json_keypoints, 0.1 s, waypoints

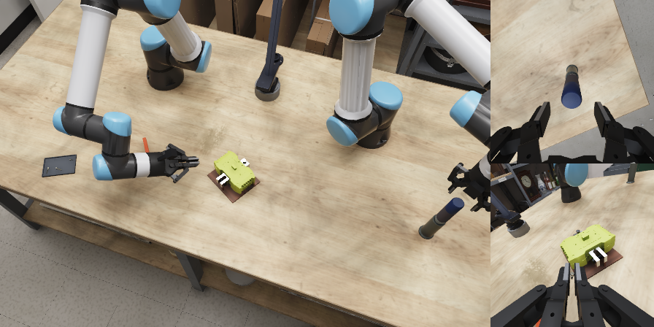R 466 -110 132, -59 67 -45, 80 55 -24, 6. L 392 670 266, 0 0 -100, 50 87 0, 62. Camera 1011 281 1221, -47 -18 -86, -34 94 -1
{"right": {"points": [537.1, -190.5, 186.2, 456.0, -117.1, 135.3, 476.7, -102.9, 129.2]}, "left": {"points": [392.2, 669.9, 386.4, 412.5, 705.1, 266.3, 371.4, 634.2, 266.5]}}

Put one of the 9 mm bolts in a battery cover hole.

{"right": {"points": [528.0, -117.1, 167.3, 443.2, -40.2, 129.8, 458.2, -27.0, 128.3]}, "left": {"points": [392.2, 669.8, 386.4, 412.5, 705.3, 266.4, 371.5, 634.3, 266.4]}}
